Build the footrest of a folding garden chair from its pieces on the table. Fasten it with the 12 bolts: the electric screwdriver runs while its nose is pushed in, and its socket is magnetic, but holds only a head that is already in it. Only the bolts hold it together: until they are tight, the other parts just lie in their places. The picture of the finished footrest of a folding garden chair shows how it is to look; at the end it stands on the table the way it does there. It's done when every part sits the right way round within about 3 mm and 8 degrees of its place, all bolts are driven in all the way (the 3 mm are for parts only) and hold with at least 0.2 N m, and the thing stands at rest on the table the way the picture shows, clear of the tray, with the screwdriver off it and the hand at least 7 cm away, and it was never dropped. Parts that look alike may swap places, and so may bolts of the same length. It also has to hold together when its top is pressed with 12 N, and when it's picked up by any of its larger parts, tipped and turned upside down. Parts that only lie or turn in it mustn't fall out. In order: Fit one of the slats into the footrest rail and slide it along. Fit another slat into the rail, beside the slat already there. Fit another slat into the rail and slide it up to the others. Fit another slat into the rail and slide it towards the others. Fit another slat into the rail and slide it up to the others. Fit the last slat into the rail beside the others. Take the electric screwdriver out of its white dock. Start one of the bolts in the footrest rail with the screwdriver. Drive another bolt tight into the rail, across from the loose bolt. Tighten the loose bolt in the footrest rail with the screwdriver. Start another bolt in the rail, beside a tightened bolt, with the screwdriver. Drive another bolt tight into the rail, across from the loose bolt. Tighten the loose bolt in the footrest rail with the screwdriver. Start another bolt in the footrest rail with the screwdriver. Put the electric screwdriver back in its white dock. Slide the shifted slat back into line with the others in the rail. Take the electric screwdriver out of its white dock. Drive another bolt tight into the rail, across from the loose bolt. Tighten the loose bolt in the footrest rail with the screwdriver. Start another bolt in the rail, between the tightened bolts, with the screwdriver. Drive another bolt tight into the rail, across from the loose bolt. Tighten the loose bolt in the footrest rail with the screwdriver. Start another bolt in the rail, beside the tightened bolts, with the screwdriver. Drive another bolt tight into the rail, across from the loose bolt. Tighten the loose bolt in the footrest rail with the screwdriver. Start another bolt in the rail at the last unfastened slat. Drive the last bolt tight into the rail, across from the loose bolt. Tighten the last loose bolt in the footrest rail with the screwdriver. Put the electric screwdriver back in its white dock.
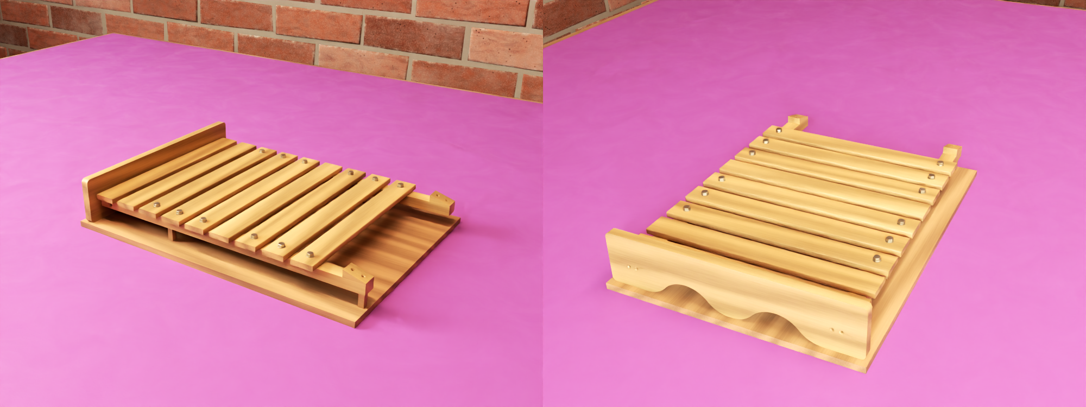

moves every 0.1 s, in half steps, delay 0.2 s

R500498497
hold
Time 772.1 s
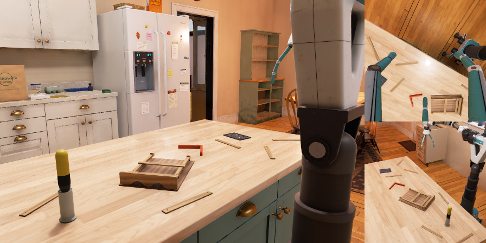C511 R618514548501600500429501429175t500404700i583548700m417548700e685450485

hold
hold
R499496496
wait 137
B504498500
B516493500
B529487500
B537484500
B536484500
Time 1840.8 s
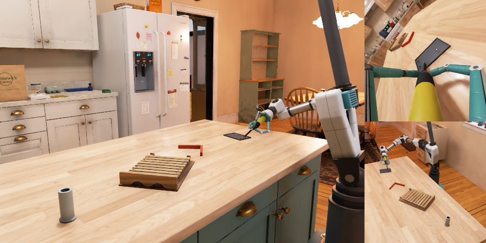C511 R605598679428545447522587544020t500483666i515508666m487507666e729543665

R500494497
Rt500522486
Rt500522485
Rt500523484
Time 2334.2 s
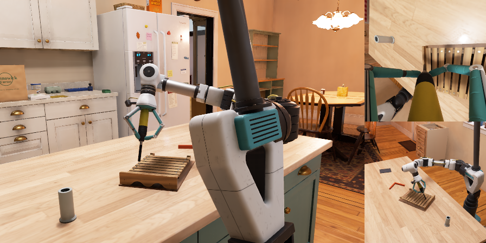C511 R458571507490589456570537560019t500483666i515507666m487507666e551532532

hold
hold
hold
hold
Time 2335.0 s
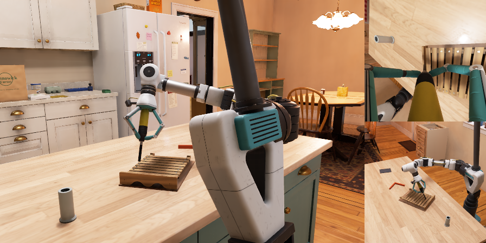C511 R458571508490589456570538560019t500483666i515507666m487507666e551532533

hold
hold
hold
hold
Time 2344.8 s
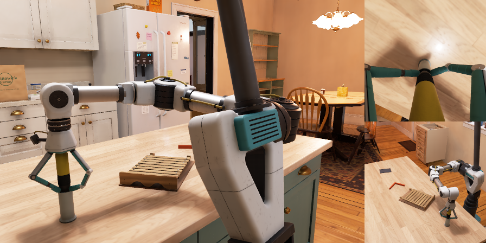C511 R413589441498600501565500576027t500479666i518509667m483509667e485519492

Rt500489504i507505500m492505501
Rt500499500i502502501m498501501
R502490499t500503498i499500501
R500478497
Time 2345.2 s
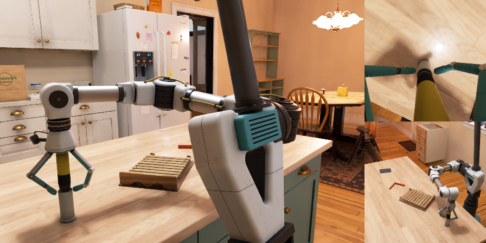C511 R413589440498600501565500576051t500467670i527515666m473515667e485519492

R500468497
R500462494
R502448496
R502430499
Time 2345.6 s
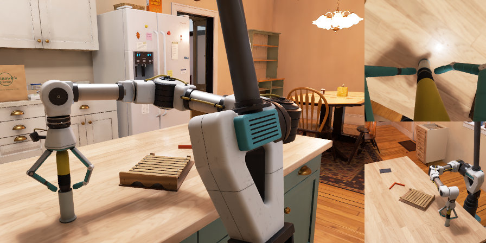C511 R413586441498600501565500576047t500470667i526515667m474515668e485518492

R500410500
R500398497
R500390497
R500388500
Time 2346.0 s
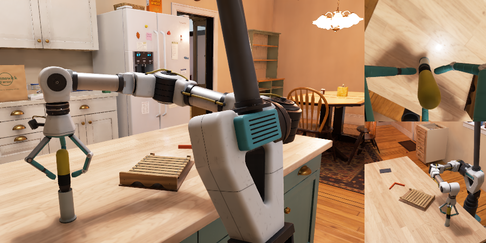C511 R413574441498600501565500576047t500470667i526515667m474515668e486510490

R499390498
R497398497e505444472
R499418496e506446473
R500440497
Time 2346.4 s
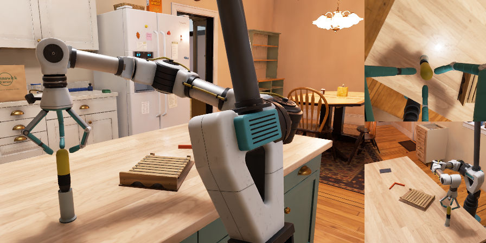C511 R412556441498600501565500576047t500470667i526515667m474515668e487501486

R500462497
hold
hold
hold
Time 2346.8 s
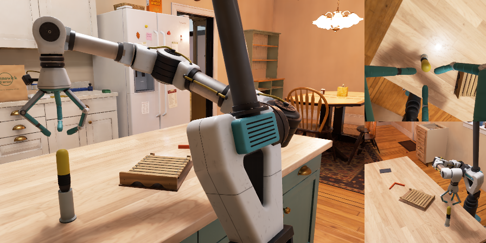C511 R412546441498600501565500576047t500470667i526515667m474515668e488495483

hold
hold
hold
hold
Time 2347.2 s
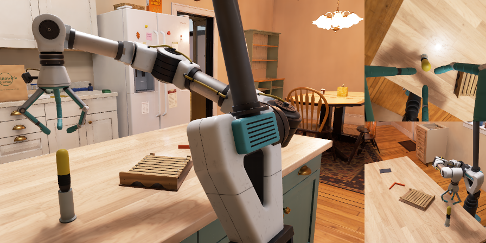C511 R412546441499600501565500576047t500470667i526515667m474515668e488495483

hold
hold
hold
hold
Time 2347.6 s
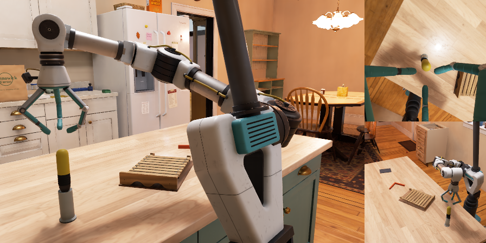C511 R412546441499600501565500576047t500470667i526515667m474515668e488495483

hold
hold
hold
hold
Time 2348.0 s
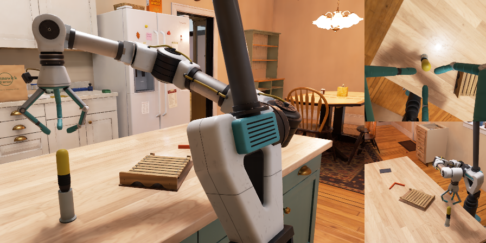C511 R412546441498600501565500576047t500470667i526515667m474515668e488495483

done
